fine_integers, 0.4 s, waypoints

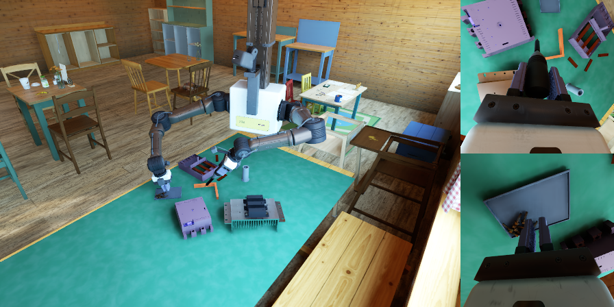R 535 -352 54, -12 14 -98, -38 91 18, 10. L 532 -14 265, -2 -58 -82, -97 -19 16, 37. Base. Camera 1535 409 1024, -80 -30 -53, -36 93 0
53471,-35194,5416,6014,-29773,-2499,1003,53232,-1404,26488,20440,-16052,4868,3659,0,0,0

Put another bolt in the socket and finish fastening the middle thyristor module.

53707,-34728,5537,13945,-27526,-2372,1003,53434,4561,29032,21865,-16503,3695,49,11,24,1
